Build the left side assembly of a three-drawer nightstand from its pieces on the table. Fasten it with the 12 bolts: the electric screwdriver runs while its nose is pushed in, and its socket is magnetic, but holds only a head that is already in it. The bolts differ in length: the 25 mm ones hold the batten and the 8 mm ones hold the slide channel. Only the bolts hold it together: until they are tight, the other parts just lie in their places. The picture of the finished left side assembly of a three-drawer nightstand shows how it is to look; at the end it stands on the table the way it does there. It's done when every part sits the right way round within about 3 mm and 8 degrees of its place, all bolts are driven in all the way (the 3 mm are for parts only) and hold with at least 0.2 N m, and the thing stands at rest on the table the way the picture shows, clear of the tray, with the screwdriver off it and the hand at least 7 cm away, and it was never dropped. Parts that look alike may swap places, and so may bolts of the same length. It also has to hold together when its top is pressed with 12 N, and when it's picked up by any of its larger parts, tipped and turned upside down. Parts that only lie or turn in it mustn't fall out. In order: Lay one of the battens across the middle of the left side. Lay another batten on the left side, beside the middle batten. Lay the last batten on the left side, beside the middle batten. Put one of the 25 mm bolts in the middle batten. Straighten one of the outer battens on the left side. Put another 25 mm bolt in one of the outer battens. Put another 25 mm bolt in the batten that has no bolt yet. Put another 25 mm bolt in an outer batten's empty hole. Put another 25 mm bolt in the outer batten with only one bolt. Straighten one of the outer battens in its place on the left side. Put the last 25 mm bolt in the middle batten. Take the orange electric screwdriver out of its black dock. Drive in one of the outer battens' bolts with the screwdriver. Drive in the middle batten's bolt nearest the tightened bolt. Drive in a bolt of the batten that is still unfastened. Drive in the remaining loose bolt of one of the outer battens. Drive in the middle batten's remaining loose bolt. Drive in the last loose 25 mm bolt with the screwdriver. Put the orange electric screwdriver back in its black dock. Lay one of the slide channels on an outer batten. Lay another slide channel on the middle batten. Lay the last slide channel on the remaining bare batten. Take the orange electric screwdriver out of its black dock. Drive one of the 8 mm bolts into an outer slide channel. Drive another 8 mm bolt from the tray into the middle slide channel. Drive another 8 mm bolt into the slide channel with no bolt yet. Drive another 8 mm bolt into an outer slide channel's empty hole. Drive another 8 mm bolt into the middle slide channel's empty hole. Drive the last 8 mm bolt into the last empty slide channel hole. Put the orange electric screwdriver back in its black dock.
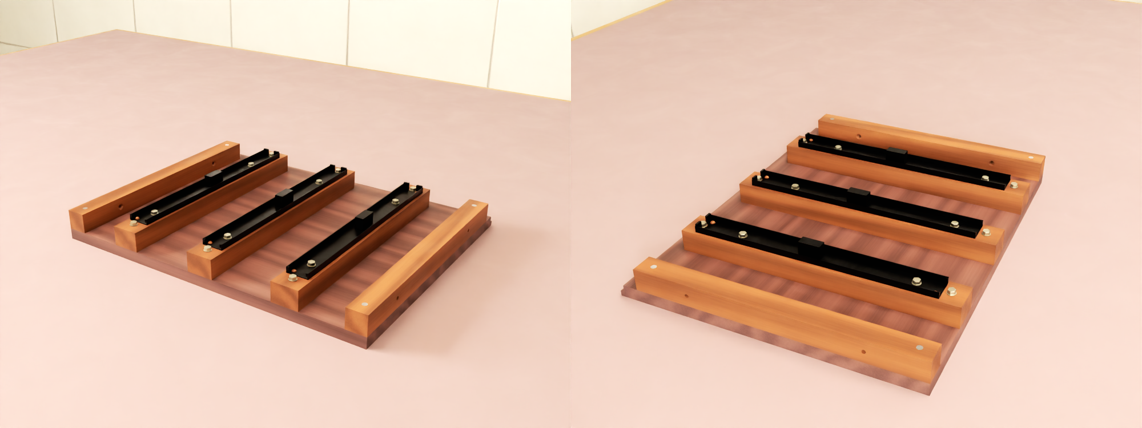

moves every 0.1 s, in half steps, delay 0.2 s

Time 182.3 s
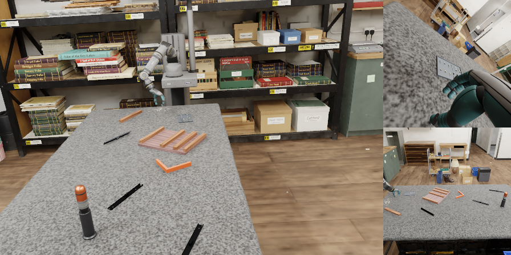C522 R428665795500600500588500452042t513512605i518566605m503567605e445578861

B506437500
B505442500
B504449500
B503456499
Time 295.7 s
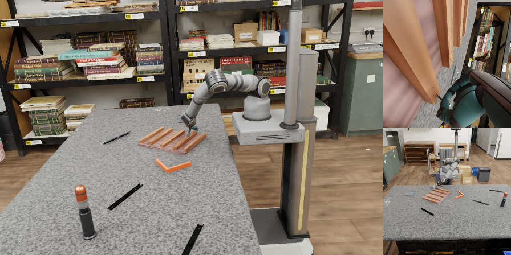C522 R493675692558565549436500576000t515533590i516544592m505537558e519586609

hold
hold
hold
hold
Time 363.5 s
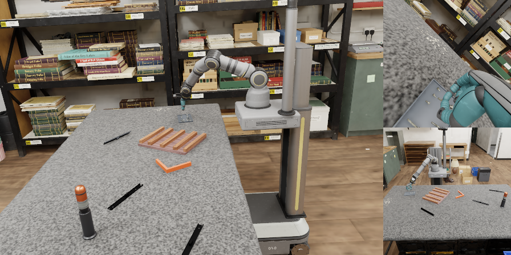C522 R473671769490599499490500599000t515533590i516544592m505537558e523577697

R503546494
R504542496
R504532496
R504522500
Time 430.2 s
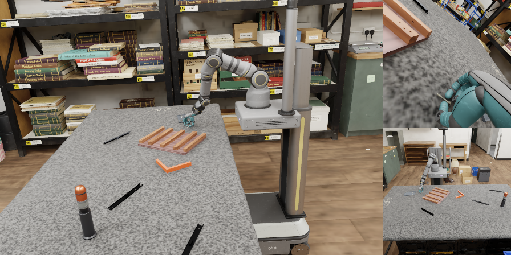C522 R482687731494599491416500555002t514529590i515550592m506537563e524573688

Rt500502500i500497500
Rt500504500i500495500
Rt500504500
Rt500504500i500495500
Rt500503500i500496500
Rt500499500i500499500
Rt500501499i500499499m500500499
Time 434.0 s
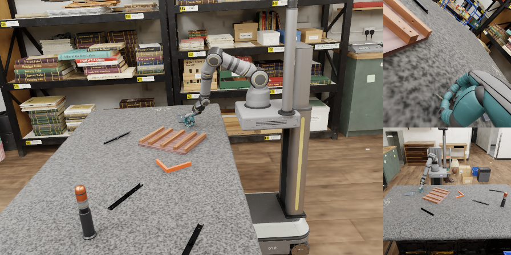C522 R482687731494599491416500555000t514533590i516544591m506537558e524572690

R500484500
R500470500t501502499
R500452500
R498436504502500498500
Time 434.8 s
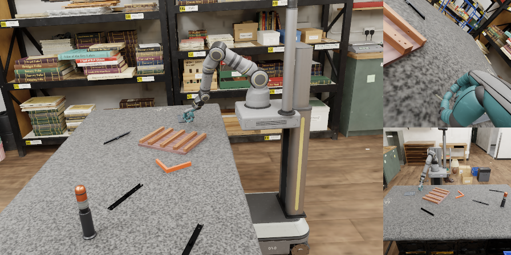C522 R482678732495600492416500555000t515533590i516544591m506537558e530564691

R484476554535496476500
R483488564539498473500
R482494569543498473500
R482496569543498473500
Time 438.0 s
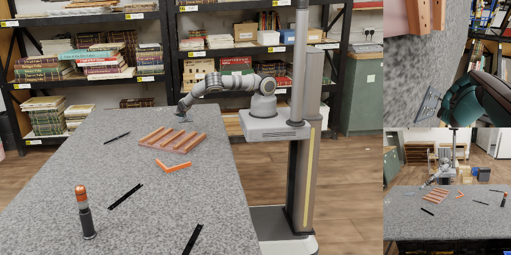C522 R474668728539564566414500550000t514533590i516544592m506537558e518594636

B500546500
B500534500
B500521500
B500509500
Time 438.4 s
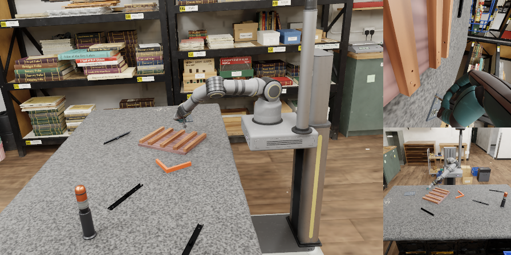C522 R474668706539564567414500550000t514533590i516544592m506537558e519594612

hold
hold
hold
hold
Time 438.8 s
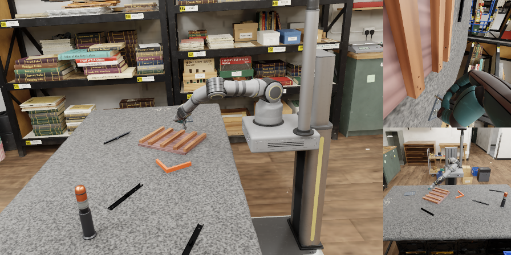C522 R474668703539564566414500550000t514533590i516544592m506537558e518594607

hold
hold
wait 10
Rt501501500
hold
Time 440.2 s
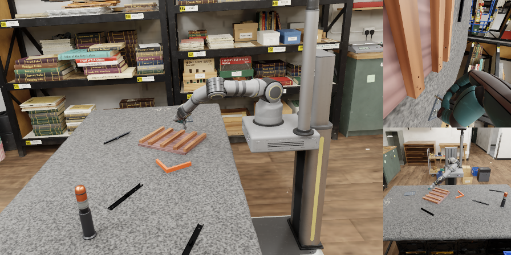C522 R474668703539564566414500550000t514533590i516544592m506537558e519594607

hold
hold
hold
hold
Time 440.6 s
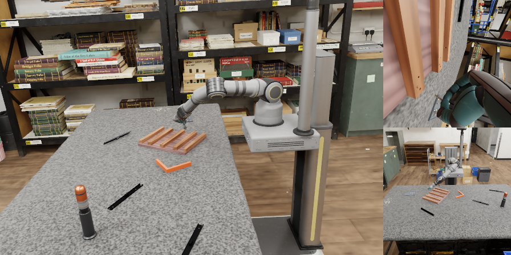C522 R474668703539564566414500550000t515533590i516544592m506537558e519594607

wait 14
R500502500
R500506498
R498512496
R497522494
R497526494
R499526494
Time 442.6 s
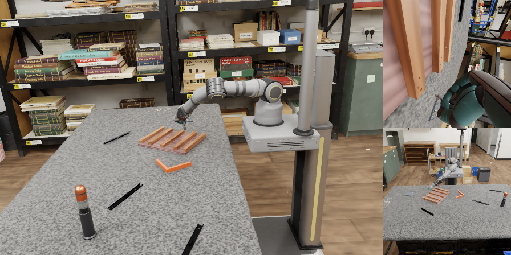C522 R474669702539564566414500550000t515533590i516544592m506537558e518595607

R499518494
hold
hold
hold
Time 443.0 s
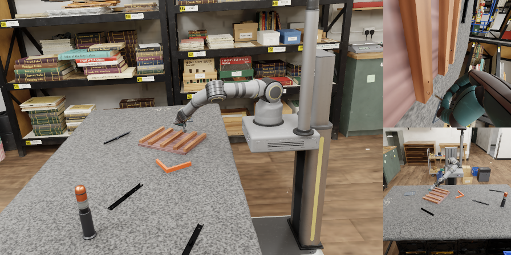C522 R474673701539564566414500551000t515533590i516544592m506537558e518598606

hold
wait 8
Rt499501499
hold
hold
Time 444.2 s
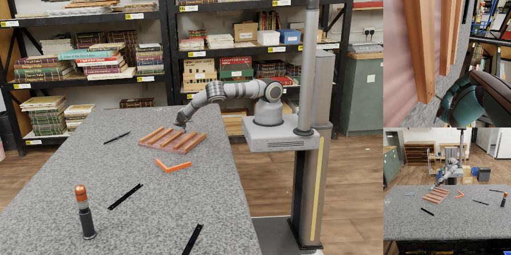C522 R474673701539564566414500550000t515533590i516544592m506537558e518598606

hold
hold
hold
hold
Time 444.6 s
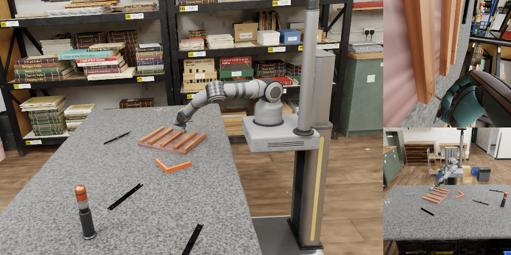C522 R474673701539564566414500550000t514533590i516544592m506537558e518598606

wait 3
Rt501502500
hold
hold
Rt500501499
hold
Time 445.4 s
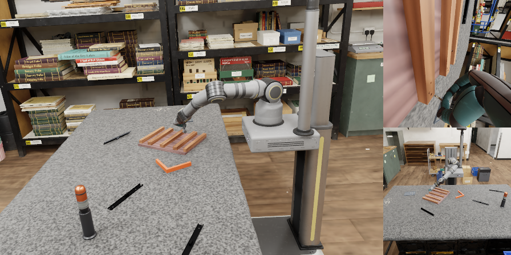C522 R474673701539564566414500550000t515534590i516544592m506537558e518598606

hold
hold
hold
hold
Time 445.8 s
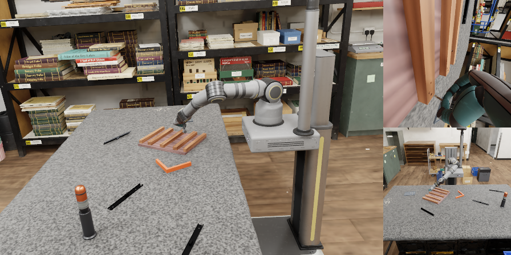C522 R474673701539564566414500550000t515533590i516544592m506537558e518598606

hold
R500502502
R500504502
R500506502
R500506502
R500506502
R500506502i500498499
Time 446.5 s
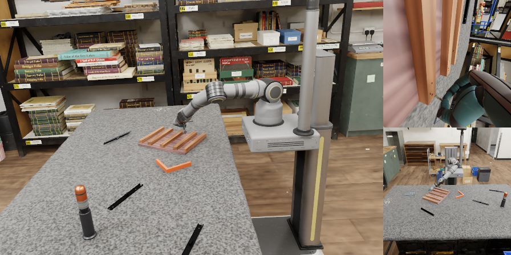C522 R474674701539564566414500550000t515533590i516544592m506537558e518599606

R500506502
hold
R500504502
hold
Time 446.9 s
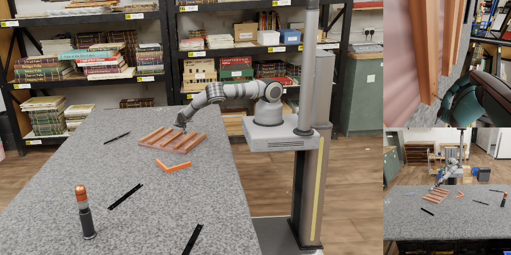C522 R474675702539564566414500550000t515533590i516544592m506537558e518600607

hold
R500500500
hold
hold
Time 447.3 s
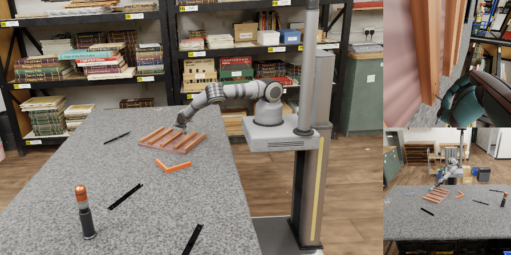C522 R474675702539564566414500550000t515533590i516544592m506537558e518600607

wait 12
R500500500
R500502500
R500504498
R500504498
R500504498
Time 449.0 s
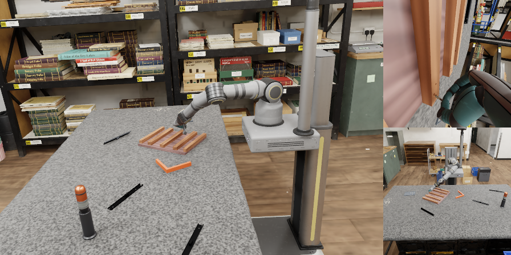C522 R474675702539564566414500550000t515533590i516544592m506537558e518600607

R500502498
R500502498
hold
hold
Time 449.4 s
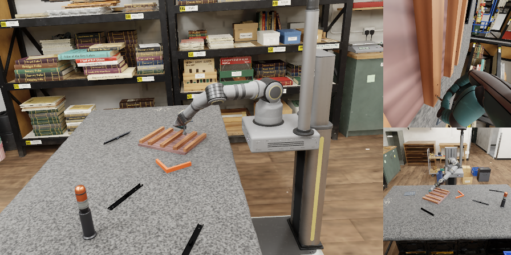C522 R474676701539564566414500550000t515533590i516544592m506537558e518601606

hold
hold
hold
hold
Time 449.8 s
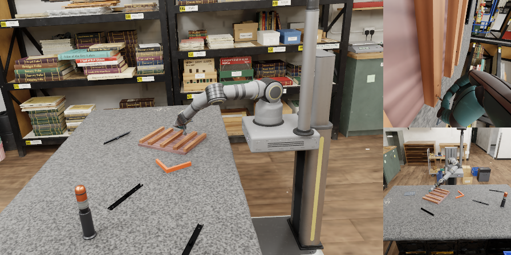C522 R474676701539564566414500550000t515533590i516544592m506537558e518601606

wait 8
Rt500501500
hold
R500500498
hold
R498500496
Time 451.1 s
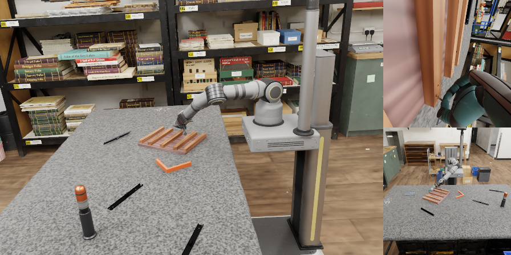C522 R474676701539564566414500550000t515533590i516544592m506537558e518601606

R498500496
R496500496t500502499
R496502496
hold
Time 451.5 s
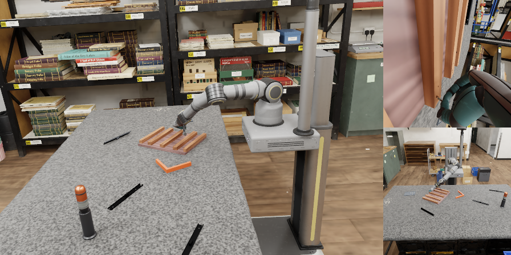C522 R473676700539564566414500550000t515533591i516544592m506537558e518601606

R500502498
hold
hold
hold
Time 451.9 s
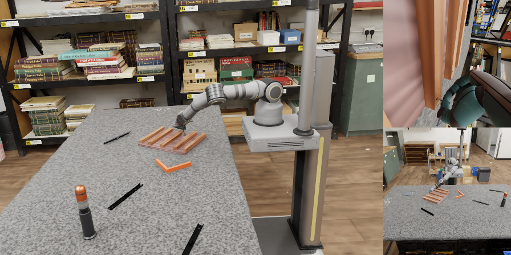C522 R473677700539564566414500550000t514533591i516544592m506537558e518601606

hold
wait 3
Rt500501499
Rt500501500i500499500
Rt500499500i500501500
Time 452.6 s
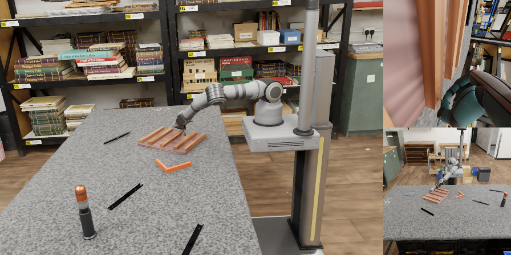C522 R473677700539564566414500550000t514533590i516544592m506537558e518601606

Rt500498500i500502500
Rt500497500i500503500
Rt500495500i499506500m500500502
Rt500497500m500500503
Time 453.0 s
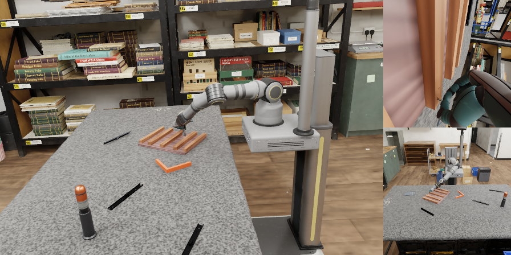C522 R473677700539564566414500550000t514532591i516545592m506537558e518601606

Rt500498500i499504500m499500504
hold
hold
hold
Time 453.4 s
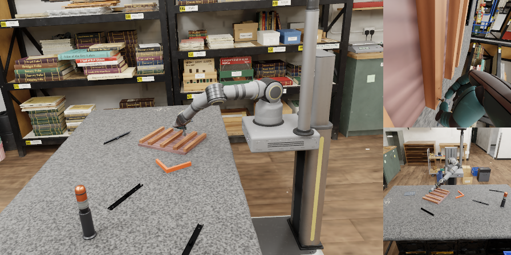C522 R473677700539564566414500550003t514528591i515550592m505537561e518601606

hold
hold
hold
hold
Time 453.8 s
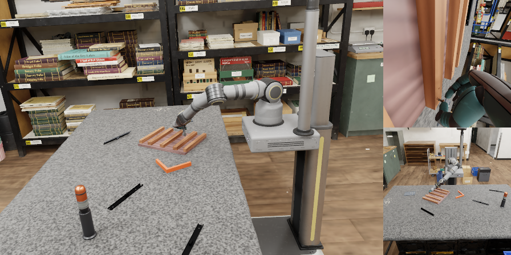C522 R473677700539564566414500550003t514528591i515551592m505537562e518601606

hold
hold
hold
hold
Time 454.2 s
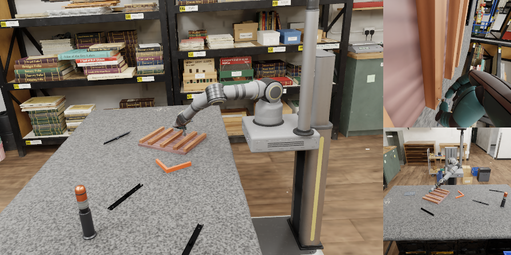C522 R473677700539564566414500550003t514528591i515551592m505537562e518601606

hold
hold
hold
hold
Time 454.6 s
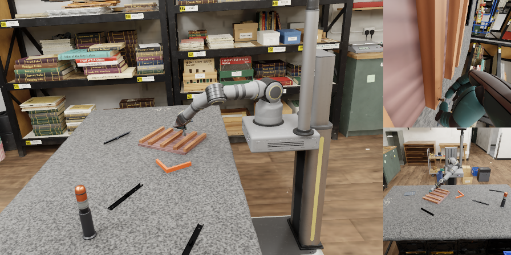C522 R473677700539564566414500550003t514528591i515551592m505537562e518601606

hold
hold
hold
hold
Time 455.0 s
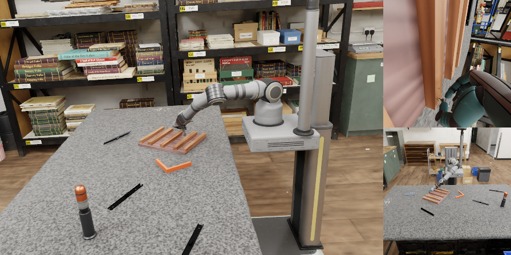C522 R473677700539564566414500550003t514528591i515551592m505537562e518601606

hold
hold
hold
hold
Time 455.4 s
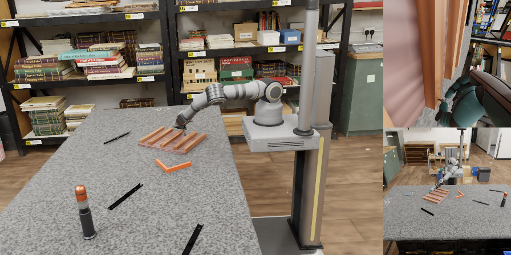C522 R473677700539564566414500550003t514528591i515551592m505537562e518601606

hold
hold
hold
hold
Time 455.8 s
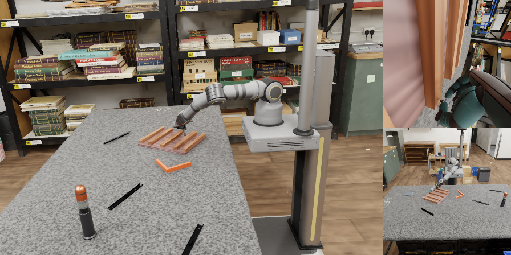C522 R473677700539564566414500550003t514528591i515551592m505537562e518601606

hold
hold
hold
hold
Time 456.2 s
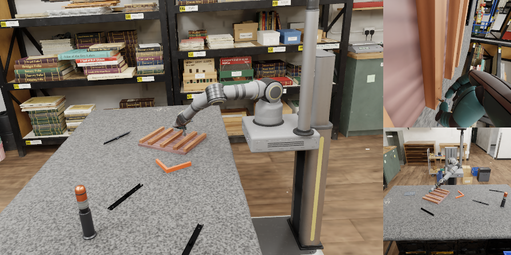C522 R473677700539564566414500550003t514528591i515551592m505537562e518601606

hold
hold
hold
hold
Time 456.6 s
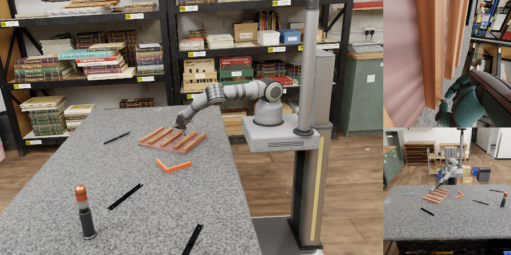C522 R473677700539564566414500550003t514528591i515551592m505537562e518601606

R500498500
R498496500
R498488500
R500480500
